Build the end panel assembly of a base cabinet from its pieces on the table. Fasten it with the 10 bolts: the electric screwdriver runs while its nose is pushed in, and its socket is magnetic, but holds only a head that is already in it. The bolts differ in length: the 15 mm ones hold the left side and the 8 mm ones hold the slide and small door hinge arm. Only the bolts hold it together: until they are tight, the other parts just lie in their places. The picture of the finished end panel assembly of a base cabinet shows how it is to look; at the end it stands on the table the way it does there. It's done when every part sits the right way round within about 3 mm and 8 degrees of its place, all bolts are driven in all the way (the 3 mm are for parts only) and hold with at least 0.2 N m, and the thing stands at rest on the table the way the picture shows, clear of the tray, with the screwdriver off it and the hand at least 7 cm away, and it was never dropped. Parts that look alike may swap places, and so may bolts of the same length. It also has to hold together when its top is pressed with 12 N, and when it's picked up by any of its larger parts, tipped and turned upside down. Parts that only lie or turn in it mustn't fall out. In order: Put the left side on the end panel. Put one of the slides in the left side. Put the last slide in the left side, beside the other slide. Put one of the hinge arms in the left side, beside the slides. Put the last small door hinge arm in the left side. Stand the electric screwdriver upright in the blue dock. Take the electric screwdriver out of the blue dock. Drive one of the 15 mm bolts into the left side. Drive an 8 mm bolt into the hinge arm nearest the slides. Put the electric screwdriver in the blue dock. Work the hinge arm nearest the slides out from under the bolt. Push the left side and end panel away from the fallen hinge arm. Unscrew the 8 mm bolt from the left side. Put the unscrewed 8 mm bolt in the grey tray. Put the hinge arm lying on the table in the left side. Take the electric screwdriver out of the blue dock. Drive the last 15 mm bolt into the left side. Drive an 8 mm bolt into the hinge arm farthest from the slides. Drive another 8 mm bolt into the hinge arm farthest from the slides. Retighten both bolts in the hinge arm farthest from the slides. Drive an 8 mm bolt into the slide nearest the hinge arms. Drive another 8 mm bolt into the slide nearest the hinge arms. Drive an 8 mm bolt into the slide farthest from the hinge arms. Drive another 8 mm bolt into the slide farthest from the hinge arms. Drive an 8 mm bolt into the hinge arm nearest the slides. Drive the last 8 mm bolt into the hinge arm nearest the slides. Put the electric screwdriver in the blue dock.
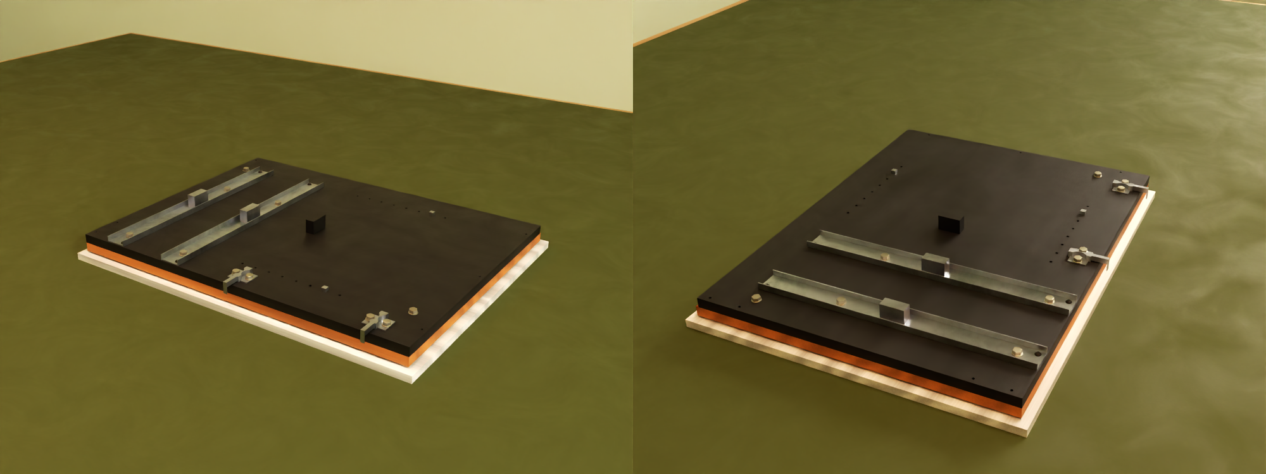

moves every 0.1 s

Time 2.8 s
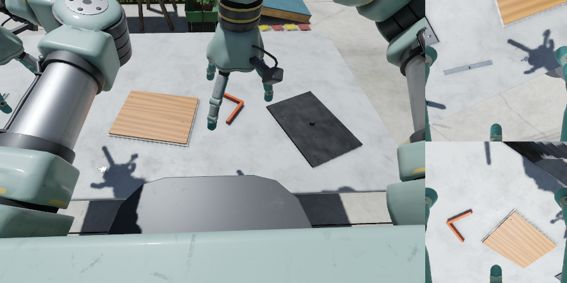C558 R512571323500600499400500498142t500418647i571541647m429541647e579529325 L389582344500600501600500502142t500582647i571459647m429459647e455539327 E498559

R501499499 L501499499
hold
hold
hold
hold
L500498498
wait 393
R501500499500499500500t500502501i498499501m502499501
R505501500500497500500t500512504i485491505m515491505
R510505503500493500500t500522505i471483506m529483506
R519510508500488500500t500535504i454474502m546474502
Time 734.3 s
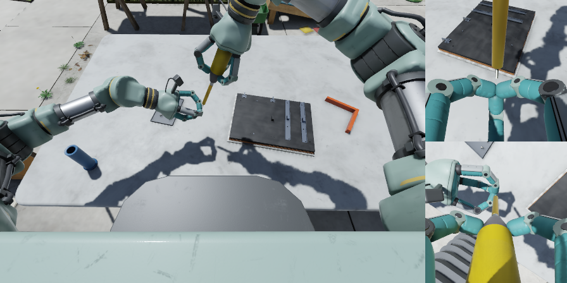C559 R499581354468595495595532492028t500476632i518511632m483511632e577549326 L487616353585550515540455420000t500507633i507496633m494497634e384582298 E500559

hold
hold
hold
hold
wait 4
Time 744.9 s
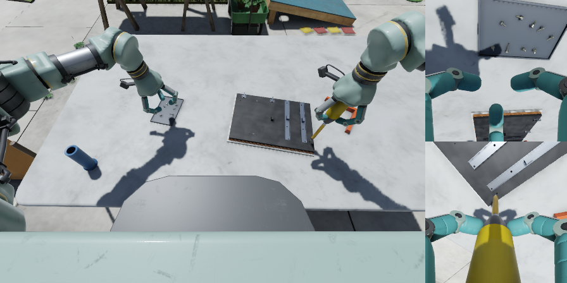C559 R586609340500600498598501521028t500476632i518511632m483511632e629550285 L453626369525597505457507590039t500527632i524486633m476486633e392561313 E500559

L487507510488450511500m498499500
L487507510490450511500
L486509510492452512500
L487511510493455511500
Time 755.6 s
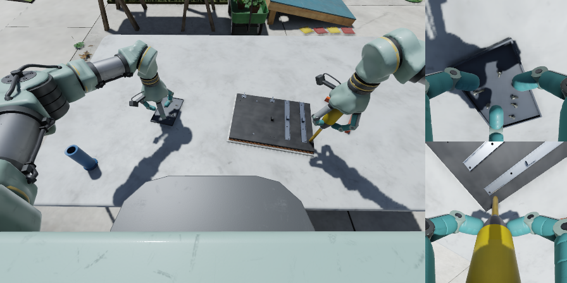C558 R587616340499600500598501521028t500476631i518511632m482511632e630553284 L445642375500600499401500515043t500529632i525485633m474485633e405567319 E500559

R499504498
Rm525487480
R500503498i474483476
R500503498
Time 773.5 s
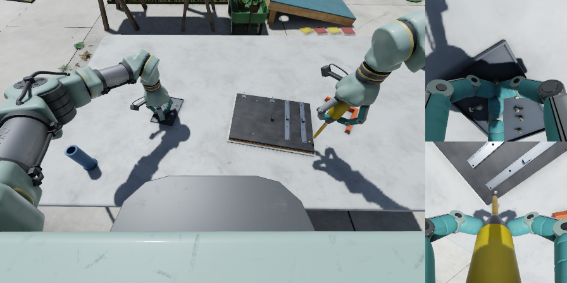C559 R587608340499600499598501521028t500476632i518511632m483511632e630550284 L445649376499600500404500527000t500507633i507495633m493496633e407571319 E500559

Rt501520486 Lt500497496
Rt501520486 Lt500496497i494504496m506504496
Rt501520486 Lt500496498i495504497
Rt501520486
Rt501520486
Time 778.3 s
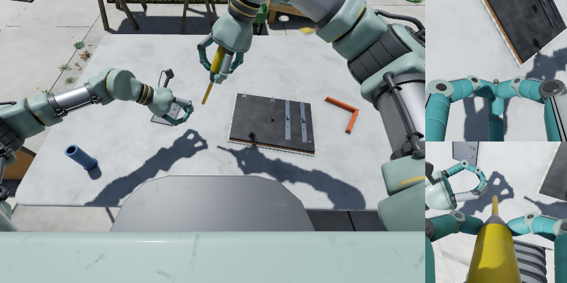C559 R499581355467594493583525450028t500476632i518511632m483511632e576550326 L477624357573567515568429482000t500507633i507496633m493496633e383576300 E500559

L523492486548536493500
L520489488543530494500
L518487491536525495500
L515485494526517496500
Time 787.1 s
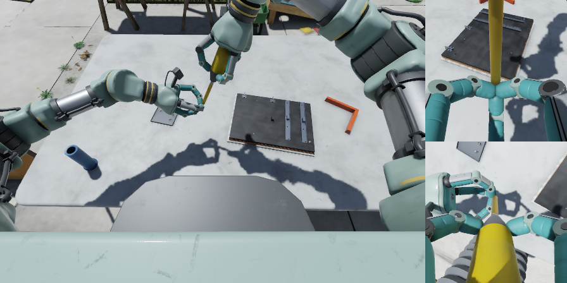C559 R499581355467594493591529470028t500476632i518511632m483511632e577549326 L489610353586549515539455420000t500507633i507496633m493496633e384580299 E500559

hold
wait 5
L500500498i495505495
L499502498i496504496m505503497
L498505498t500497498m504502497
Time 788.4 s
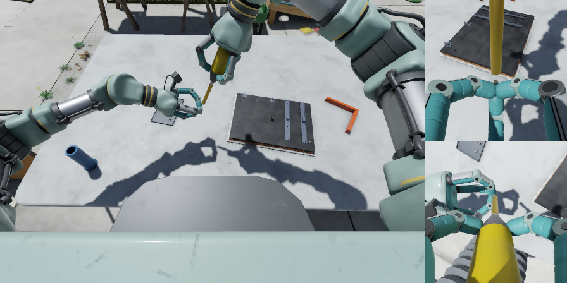C559 R499582355467594493591529470028t500476632i518511632m483511632e577549326 L487614353586549515539455420000t500507633i507496633m493496633e383581298 E500559

Rt501520487 L499508498m503502498
L499504498
hold
hold
hold
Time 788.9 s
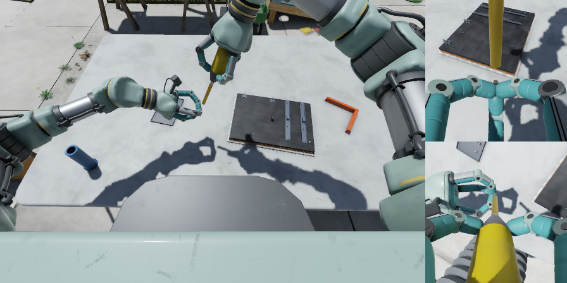C559 R499582355467594493591529470028t500476632i518511632m483511632e577549326 L487616353586549515539455420000t500507633i507496633m493496633e383582297 E500559

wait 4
Rt501520486
Rt501520486 Li497502498
hold
Rt501520487
Rt501520487
Rt501520487
Rt501520486
Rt501520486
Lt500496497i495504495m505503496
Rt501520487 Lm506504496
Rt501520487
Rt501520487
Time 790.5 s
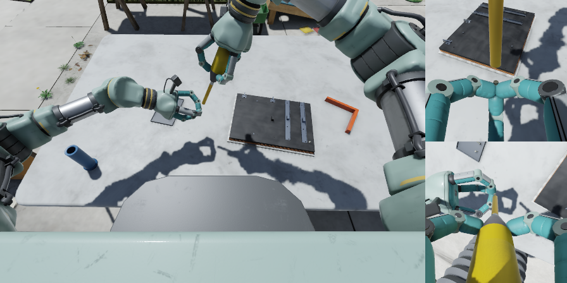C559 R499582355467594493591529470028t500476632i518511632m483511632e577549326 L487616353586549515539455420000t500507633i507496633m493496633e383582297 E500559

hold
Rt501520486
Rt501520486
hold
Rt501520487
Rt501520487
Rt501520487
hold
hold
Rt501520486
Rt501520486
hold
Rt501520487
Rt501520487
Rt501520487
hold
hold
hold
hold
Rt501520486
Rt501520486
hold
Rt501520487
Rt501520487
Rt501520487
Rt501520486
Rt501520486
hold
Rt501520487
Rt501520487
hold
Rt501520486
Rt501520486
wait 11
L501498499501500499500
R501497499501498500500 L502497499501500498500
R501497499501497501500 L502495499501500497500i495504495
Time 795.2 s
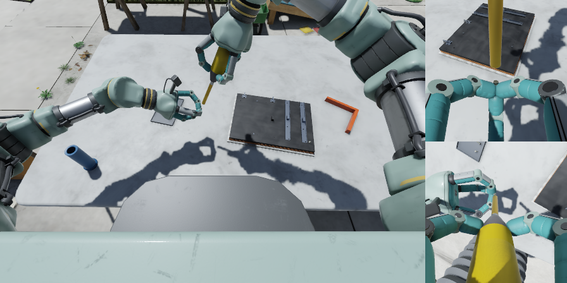C559 R499582355467594493591530470028t500476632i518511632m483511632e577549326 L487616353586548515539455419000t500507633i507496633m493496633e383583297 E500559

R500497499502494501500 L504493499502500495500
R501498499503492501500 L505491499502500494500
R501498498503491501500 L505490500503500493500
R501498498503491500500 L504489500503501493500
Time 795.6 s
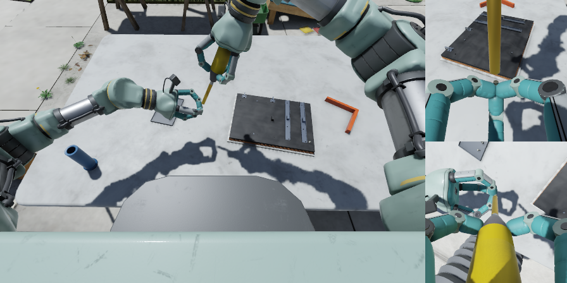C559 R499581355467594493592531477028t500476632i518511632m483511632e577549326 L488614353589543516536455419000t500507633i507496633m493496633e383585296 E500559

R501497498503490500500 L504490500503501494500
R501497499505488501500 L503491499
R501497499508479502500 L503493499501500497500
R501498499512467502500e500497500 L502494499
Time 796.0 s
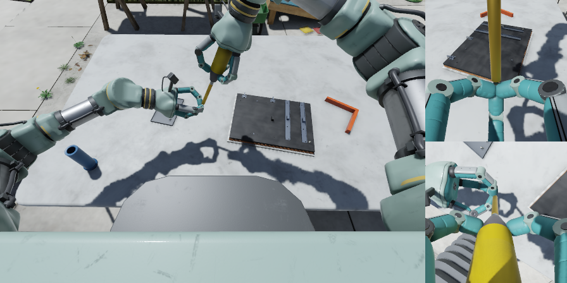C559 R499581355467594493594532491028t500476632i518511632m483511632e577548326 L489611353591538516533455417000t500507633i507496633m493496633e384586295 E500559

R501498499516454503500
R501498499518449503500 L502497498500500500500
Rt501520487 L501497499
R501497498505486501500t501520487
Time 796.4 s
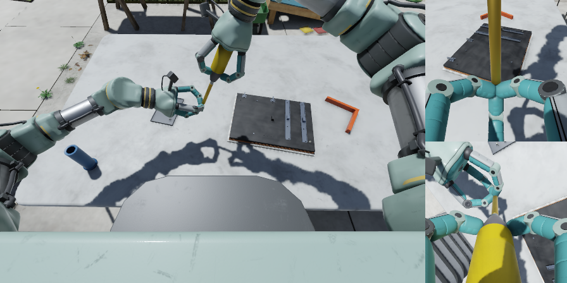C559 R499581355467594493588533534028t500476632i518511632m483511632e578545326 L489610353591537516533455417000t500507633i507496633m493496633e384586295 E500559

R501498498494517499500t501520487
R501498498485541498500 L501498499
R501499498480557497500
R500499499477564496500e493515502
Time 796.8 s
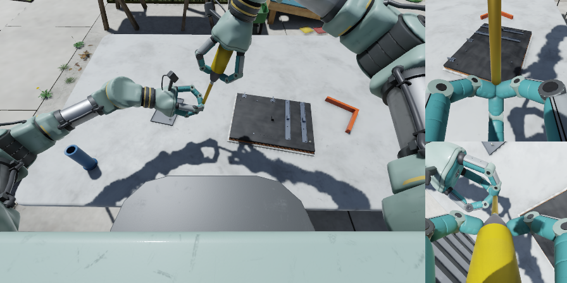C559 R499581355467594493593534511028t500476632i518511632m483511632e578546326 L489610353591537516533455417000t500507633i507496633m493496633e384586295 E500559

R500498498476567496500 Le502498502
R500498499477564496500 L501498499
R500497499483550497500
Li495505496
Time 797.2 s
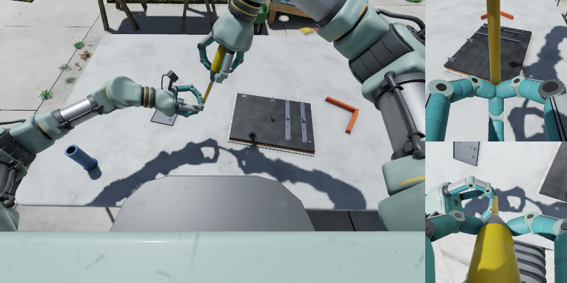C559 R499581355467594493583526450028t500476632i518511632m483511632e576550326 L489610353591537516533455417000t500507633i507496633m493496633e384585295 E500559

R501499498498505499500t501520487 L501498498
R501498499505485501500e498500501
R501498499510472502500 Le502501501
R501498499513466502500t501520487
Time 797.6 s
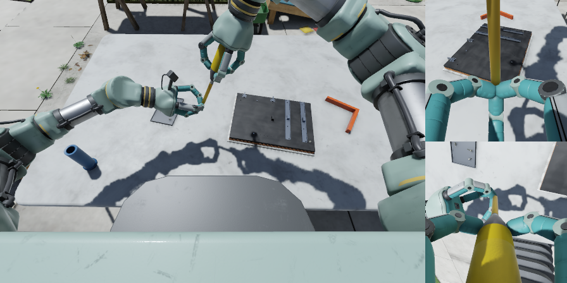C559 R499581355467594493581525447028t500476632i518511632m483511632e576550326 L489610353591537516533455417000t500507633i506496633m493496633e383586296 E500559

R501497499513464502500
R501498498514463502500
R502499498513463502500i473482473e501497500
R501498499513464503500
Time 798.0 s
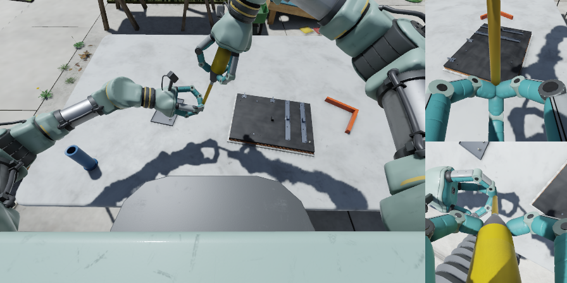C559 R499582355467594493594531484028t500476632i518511632m483511632e577548326 L489610353591537516533455417000t500507633i506496633m493496633e384586295 E500559

R501498499511469502500i474482474
R501497499509475502500t501520486 L501498499
R501497498506484501500t501520486
R501498498
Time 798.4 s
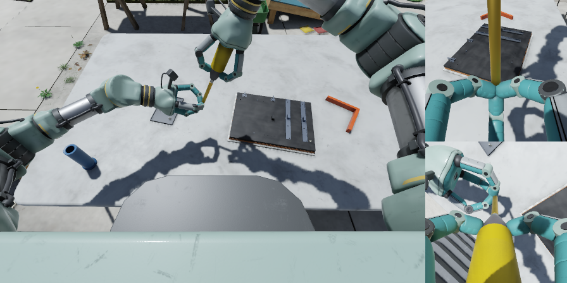C560 R503583353467594494593534514028t500476632i518511632m483511632e581549323 L493612351592537516532455417000t500507633i506496633m493496634e387588295 E500559

Rt501520487
Rt501520487
Rt501520487
Rt501520487
Rt501520487
hold
Li496505495
L500500499
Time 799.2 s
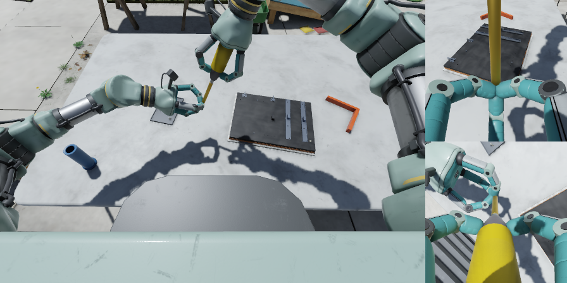C560 R503583353467594494593534517028t500476632i518511632m483511632e581549323 L493612351592537516532455417000t500507633i506496633m493496634e387588295 E500559

L500501499i497505496m505503496
L499503499t500496498i497504497
Rt501520486 L498505499t500497498i497503497m504502497
Rt501520486 L497508498
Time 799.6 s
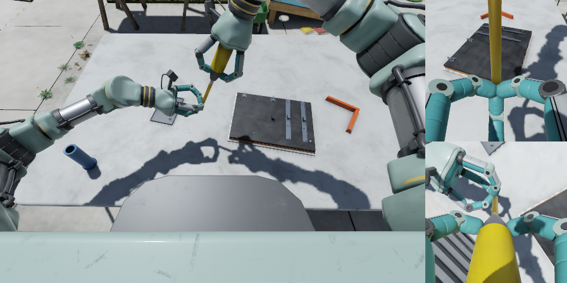C560 R503583353467594494593534517028t500476632i518511632m483511632e581549323 L493613351592537516532455417000t500508634i507497633m493496633e387589294 E500559

L496511498i497502497
Rt501520487 L497510498i497500498
L498509498
L500506499m503502498
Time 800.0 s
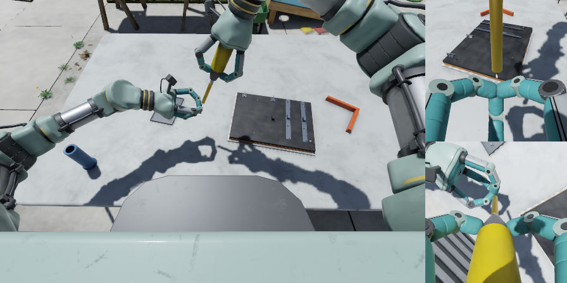C560 R503583353467594494593534518028t500476632i518511632m483511632e581549323 L491616351592537516532455417000t500507633i506497632m493496633e387590293 E500559

Rt501520486 L500503499
Rt501520486
Rt501520486
hold
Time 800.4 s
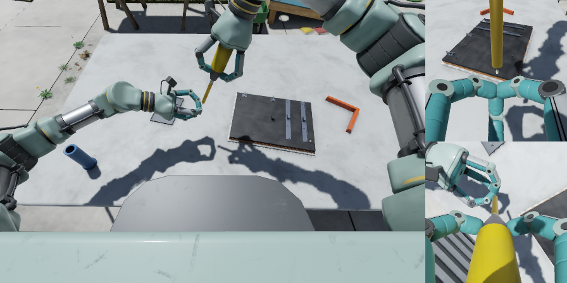C560 R503583353467594494593534517028t500476632i518511632m483511632e581549323 L491617351592537516532455417000t500507633i506497632m493496633e387591293 E500559

hold
Li498500499
hold
hold
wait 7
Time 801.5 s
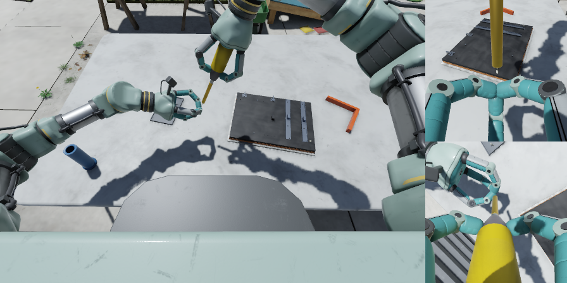C560 R503583353467594494593534517028t500476632i518511632m483511632e581549323 L491617351592537516532455417000t500507633i506497632m493496633e387591293 E500559

hold
hold
hold
hold
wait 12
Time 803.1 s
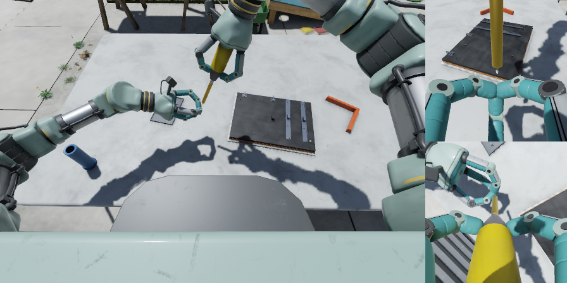C560 R503583353467594494593534517028t500476632i518511632m483511632e581549323 L491617351592537516532455417000t500507633i506497632m493496633e387591293 E500559

hold
hold
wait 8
Lt500495497i495502497m506504496
L498498498t500489491i486507488m515509487
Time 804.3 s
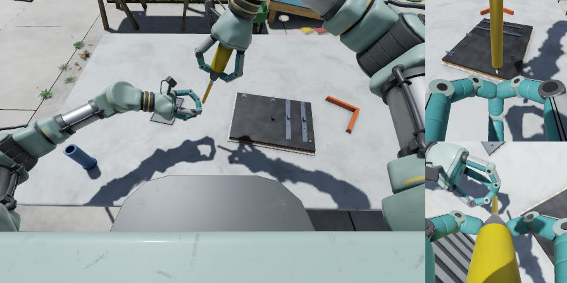C560 R503583353467594494593534517028t500476632i518511632m483511632e581549323 L491617351592537516532455417000t500507633i506497632m493496633e387591293 E500559

L493498497t500482485i478512478m523514476
R502498500 L486497496t500480481i475514471m526516469
R504499501 L480496495499499500500t500480482i476513472m525515471
R511501505501498499500 L475495495495498501500t500486488i482510481m519512480
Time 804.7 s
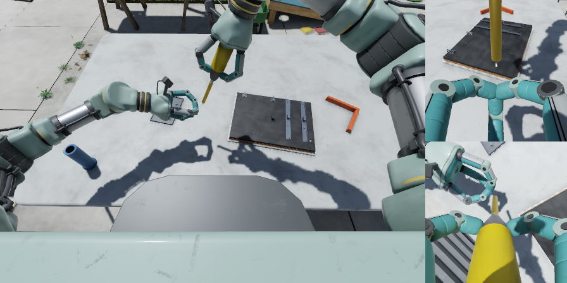C560 R503583353467594494593534517028t500476632i518511632m483511632e581549323 L489617351592537516532455417000t500505632i505498632m495496632e385590291 E500559

R519504509501497497500 L472495497491495502500t500498496i494502494m506504493
R530508514502495495500 L474496500483492503500t500506500i504497500m496499500
R540511519503493494500 L478498503476488503500t500506501i504497501
R550514525504491493500 L484501507468484504500t500506502i505495502m495498501
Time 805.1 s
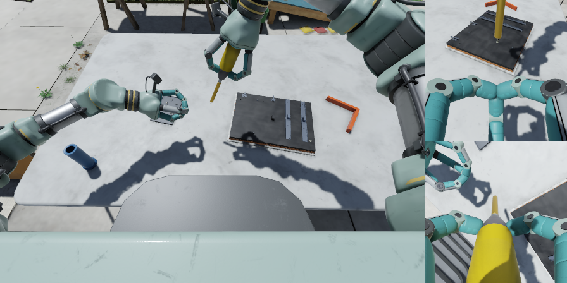C560 R510586357471595494593530522028t500476632i518511632m483511632e584547322 L480616351590541516539444427001t500509632i508496631m492496632e380586288 E500559

R557516529504490492500 L489503510463480505500t500505501i505496501m495497501
R560518532505490491500 L492504512459477506500
R561518533505489491500 L493504514458474506500t500504500i504498500m497498500
R561518534505489491500 L493505514458472506500
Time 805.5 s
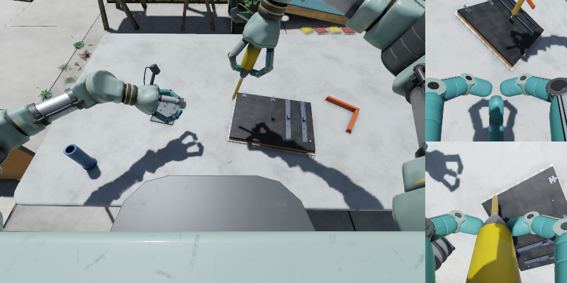C560 R528592366480598495592521533028t500476632i518511632m483511632e590545320 L476618354583553516555425464012t500514633i512493632m487493633e380580292 E500559

R561517535504489491500 L493505514459470506500t500503500i503499500m497498500
R562518535503489490500 L493505514460469507500i502499500
R562518535503489490500 L493504515461467507500t500503500i503498500m497498500
R560519533503490490500 L493504515462466507500
